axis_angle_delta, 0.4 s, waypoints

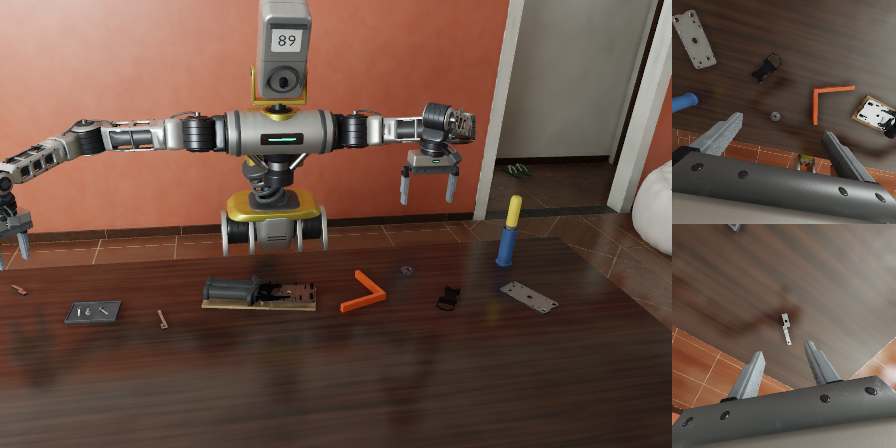R 231 -688 87, 0 1 -100, 72 -69 -1, 56. L 380 329 271, 0 0 -100, 0 -100 0, 110. Base. Camera 1597 -203 823, -87 22 -44, 22 98 5

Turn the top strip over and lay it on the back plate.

right position: -0.1 -1.0 -3.3; rotation: -0.22 -0.10 0.97 2.1
left position: 0.0 0.0 0.0
